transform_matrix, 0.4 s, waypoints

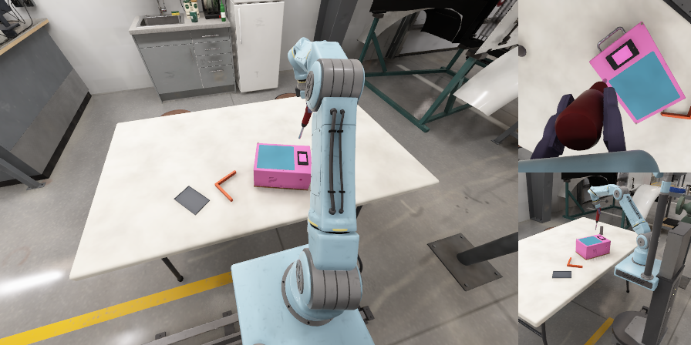R 619 -203 1131, -24 -25 -94, -73 69 1, 34. Base. Camera 15 165 1567, 61 -16 -78, -25 -97 0
matrix: -0.645 -0.725 -0.241 0.619 -0.682 0.688 -0.247 -0.203 0.346 0.005 -0.938 1.131; gripper: 0.034
base: 0.000 0.000 0.000

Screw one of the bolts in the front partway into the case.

matrix: -0.634 -0.719 -0.285 0.519 -0.661 0.695 -0.284 -0.191 0.402 0.008 -0.915 1.115; gripper: 0.000
